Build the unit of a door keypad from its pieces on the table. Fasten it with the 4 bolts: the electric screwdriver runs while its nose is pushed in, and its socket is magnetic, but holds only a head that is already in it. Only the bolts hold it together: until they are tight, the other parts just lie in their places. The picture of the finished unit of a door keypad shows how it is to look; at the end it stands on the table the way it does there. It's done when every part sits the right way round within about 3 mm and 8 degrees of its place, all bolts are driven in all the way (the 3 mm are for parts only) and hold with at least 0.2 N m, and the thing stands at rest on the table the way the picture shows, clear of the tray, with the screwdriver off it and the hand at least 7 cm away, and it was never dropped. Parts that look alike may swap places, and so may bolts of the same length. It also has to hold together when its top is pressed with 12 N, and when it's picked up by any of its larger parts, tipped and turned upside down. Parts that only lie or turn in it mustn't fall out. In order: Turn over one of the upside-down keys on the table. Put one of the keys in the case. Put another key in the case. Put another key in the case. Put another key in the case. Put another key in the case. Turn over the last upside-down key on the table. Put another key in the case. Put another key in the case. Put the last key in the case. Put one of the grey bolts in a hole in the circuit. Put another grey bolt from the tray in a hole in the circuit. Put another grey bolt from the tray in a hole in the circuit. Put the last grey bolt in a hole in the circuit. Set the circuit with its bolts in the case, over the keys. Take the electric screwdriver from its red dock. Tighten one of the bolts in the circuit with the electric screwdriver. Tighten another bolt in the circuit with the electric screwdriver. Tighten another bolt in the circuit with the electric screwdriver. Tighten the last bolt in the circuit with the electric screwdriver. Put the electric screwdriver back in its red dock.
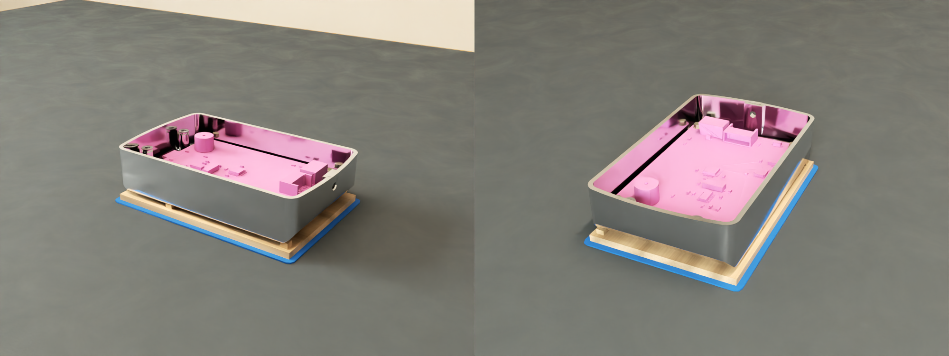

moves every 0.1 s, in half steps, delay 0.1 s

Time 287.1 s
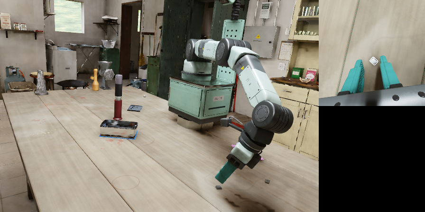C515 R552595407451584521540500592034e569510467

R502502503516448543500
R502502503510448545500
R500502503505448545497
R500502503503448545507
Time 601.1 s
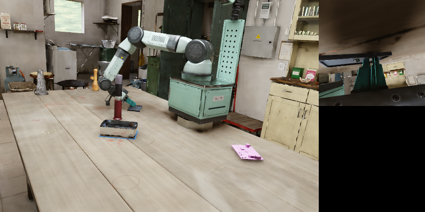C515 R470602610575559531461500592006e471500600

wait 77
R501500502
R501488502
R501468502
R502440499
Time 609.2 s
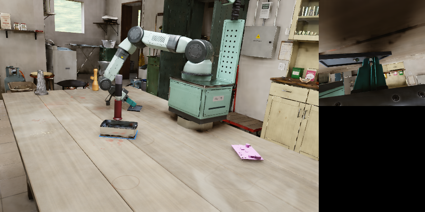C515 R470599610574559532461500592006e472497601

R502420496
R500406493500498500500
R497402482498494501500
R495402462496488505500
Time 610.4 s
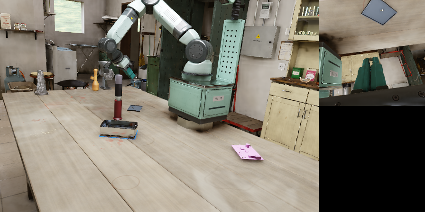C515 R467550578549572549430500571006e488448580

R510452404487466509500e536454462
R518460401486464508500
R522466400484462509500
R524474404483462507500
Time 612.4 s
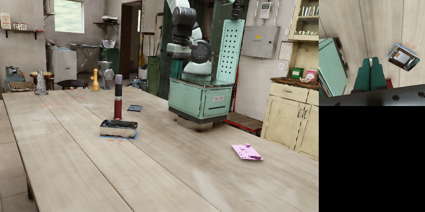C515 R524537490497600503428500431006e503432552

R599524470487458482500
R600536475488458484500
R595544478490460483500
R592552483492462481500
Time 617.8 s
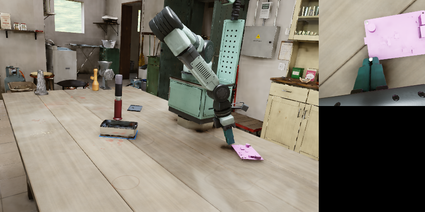C515 R583600483537593504507501400006e505486482

R500506500
R500506500
hold
R500504500
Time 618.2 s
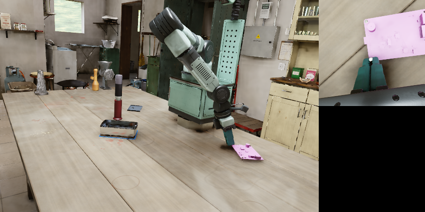C515 R583601483537593504507501400006e505488481

R502504499
R500504500
R500504500
hold
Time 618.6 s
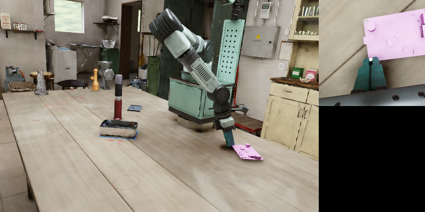C515 R584602483537593504507501400006e505489481

R500502500
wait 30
R500502500
hold
R500502500
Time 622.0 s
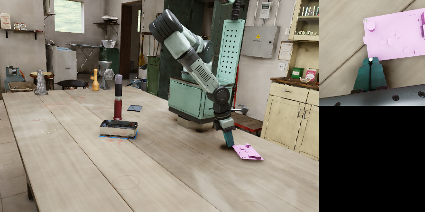C515 R584603483537593504507501400006e505489481

R500502500500500500504
Re494506502
hold
hold
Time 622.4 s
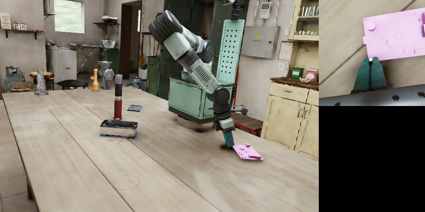C515 R584603483537593504507501400010e504490481

hold
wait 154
R500496500
R500486500
R497472500497500500500
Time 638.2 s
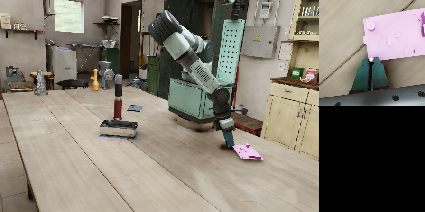C515 R584602483537593504507501400010e504489482

R475458496490502497500
R446452490484504492500
R417456488475508486500
R403466488470508485500e366508633
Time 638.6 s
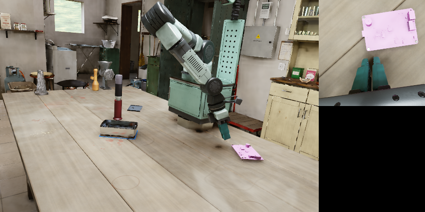C515 R573592481542590491503489401010e490482495

R398474492471506487500
R398478499476498488500
R397484515485486493500
R398488526491476501500
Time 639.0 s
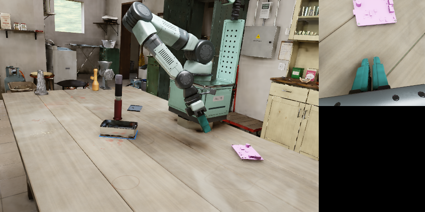C515 R548587483550584478506471404010e476475519

R401488537497468507500
R408488544503462510500
R407490549504456516500
R406492555507452520500
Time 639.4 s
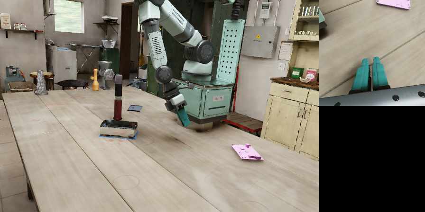C515 R531585491548587490531473409010e490455517

R408492561508448524500
R414492562507446527500
R418498564507446530500
R420502567504446529504
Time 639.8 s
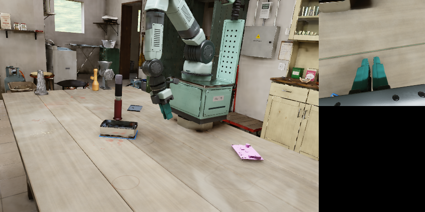C515 R512583505531595509567485427010e502447513

R421502572501446529500
R423502575497446527500
R427502580495446523500
R432504583494448519500
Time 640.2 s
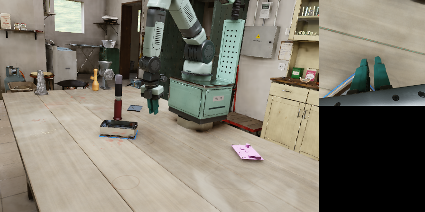C515 R494583523506599515593500462014e503445515

R437506587493448517500
R442508594491448514500
R449510593491450509500
R452512598492450506504
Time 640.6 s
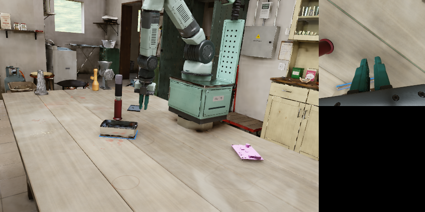C515 R484585541495599509600506495014e494446526

R462512598492452503500
R467512605493452500503
R473514606496454498500
R477514608498454497500
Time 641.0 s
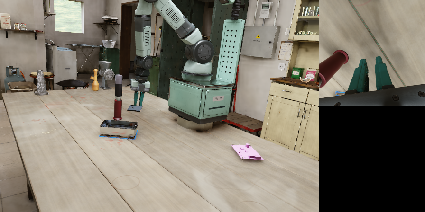C515 R476588566493600501594506533017e484448548

R479516604499456496500
R480516596500458493503
R483514576501466494500e509512619
R490510554500478497500e521510608
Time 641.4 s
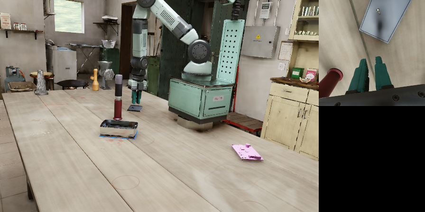C515 R473591582496600500583503556020e484451575

R492510540500482497500e534514619
R488506541502484499500e541516618
R489506540500484500500
R490518551500478497500
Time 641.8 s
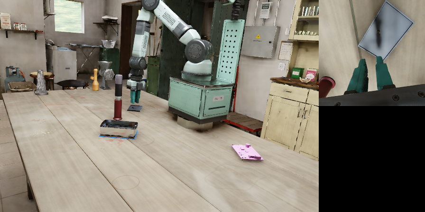C515 R471593591498600500575502566020e491455598

R488534565500472497505
R491540556500476497500
R494534529500488497497
R495522511500496500500
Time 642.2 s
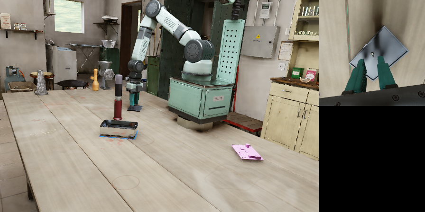C515 R469601602501600500564500577023e493464611

hold
hold
hold
hold
hold
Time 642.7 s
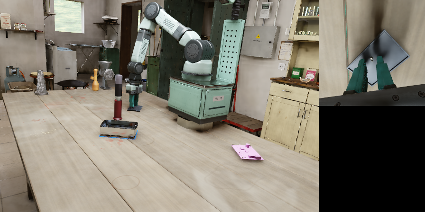C515 R469601602500600500564500577022e493465611

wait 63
R500500500500500500495
R502502499500498500500
R503502498500498500490
R505508496500498500500
R505516496500498500500
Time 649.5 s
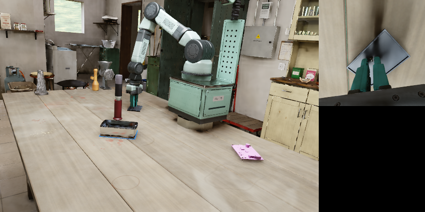C515 R469602601500600500563500578012e492465610

R503518498
R500510500
R500504503
R500504500
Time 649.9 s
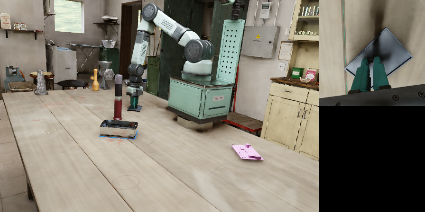C515 R470604601500600500563500578012e489467609

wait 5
R500502500
hold
hold
hold
R500502500500500500495
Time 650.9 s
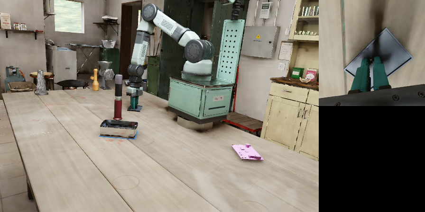C515 R470604601500600500562500578012e489467609

hold
hold
R500500500
hold
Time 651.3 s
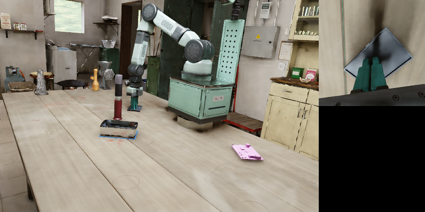C515 R470604601500600500562500578007e489467609

hold
hold
R498500501500500500505
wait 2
R500500500500500500497
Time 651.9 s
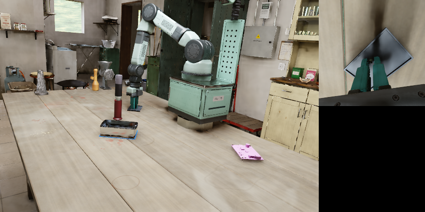C515 R470604601500600500562500578012e489467609

hold
hold
hold
hold
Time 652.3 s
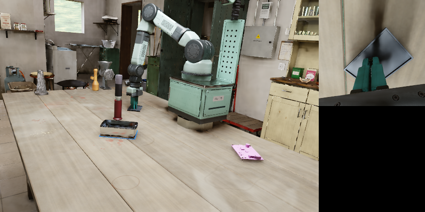C515 R470604601500600500562500578007e489467609

hold
hold
hold
hold
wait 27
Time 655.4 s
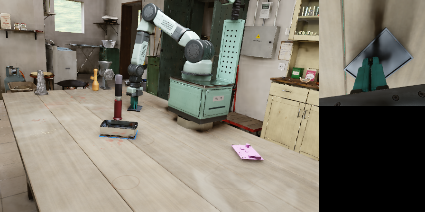C515 R470604601500600500562500578007e489467609

hold
hold
hold
hold
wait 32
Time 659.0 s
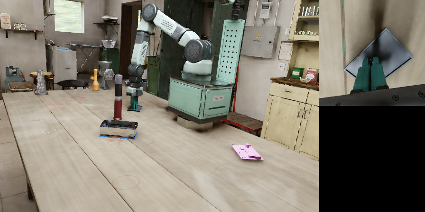C515 R470604601500600500562500578007e489467609

hold
hold
hold
hold
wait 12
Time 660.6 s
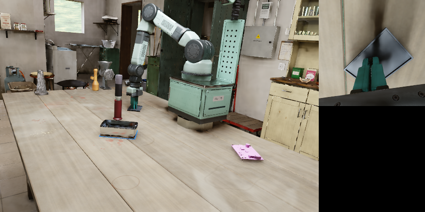C515 R470604601500600500562500578007e489467609

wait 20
R500500500500500500503
R500500500500500500503
R500500500500500500503
R500500500500500500503
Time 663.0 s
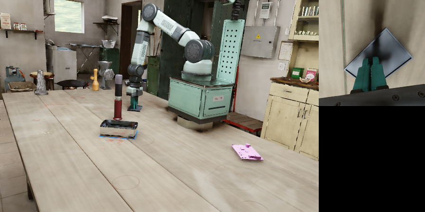C515 R470604601500600500562500578010e489467609

R500500500500500500497
hold
hold
R500500500500500500497
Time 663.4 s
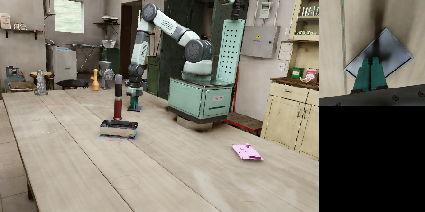C515 R470604601500600500562500578007e489467609

hold
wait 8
R500498500
R502488499500502500500
R502480499502508499500
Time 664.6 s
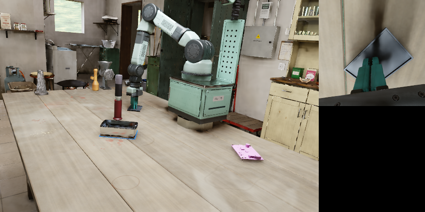C515 R470604601500600500563500578006e490466609

R500484500502528499500
R497496500500548500500
R497500500500560500500
R497500500500568500500
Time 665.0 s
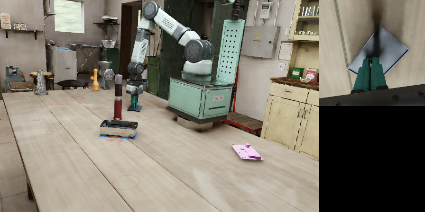C515 R470602601500600500580500560006e489464606

R499500498500568500500
R499500498500568500500
R497500500500568500500
R497500500500566500500
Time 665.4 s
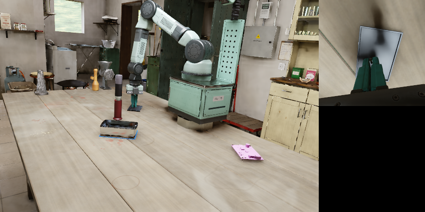C515 R469602601500600500599500514006e487463602

R499504498500556500500
R500508500500542500500
R500512500500524500500
R500514500
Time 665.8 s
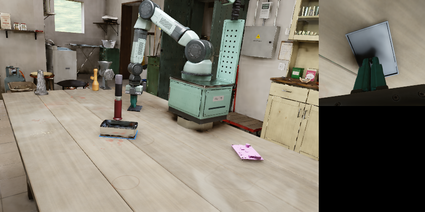C515 R469603601500600500597500476006e484464600

hold
R500504500
hold
R500500500500500500506
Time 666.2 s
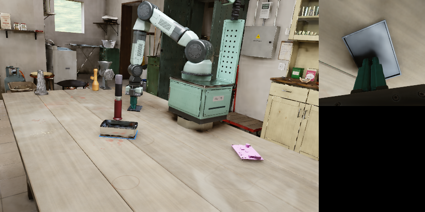C515 R469604601500600500597500475006e483465599

hold
hold
hold
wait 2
R500498500500500500504
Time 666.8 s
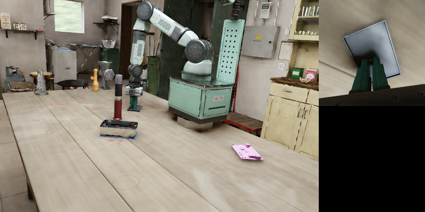C515 R469604601500600500597500475012e483465599

R501492502
R502484503500500500506
R502484503
R500488503
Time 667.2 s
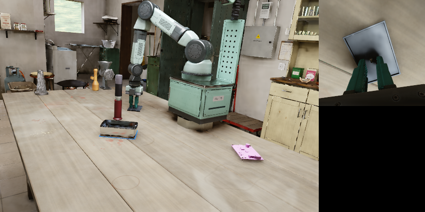C515 R469602601500600500597500475022e485463600

hold
R501498502
hold
hold
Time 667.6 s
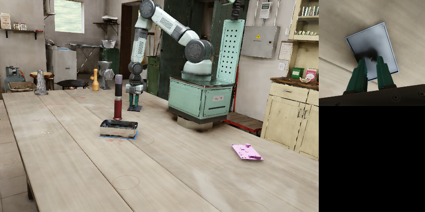C515 R469601601500600500597500475022e486462601

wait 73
R500502500496500501500
R500500500490500503497
R500498500479500505507
R499498498469500508500e598536629
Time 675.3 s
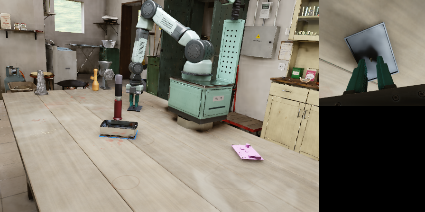C515 R469601601499600492597499475019e493464611

R499496498460500509500e622558639
R500496500451500513500e643586641
R497494500443500516495
R498494501440500516500
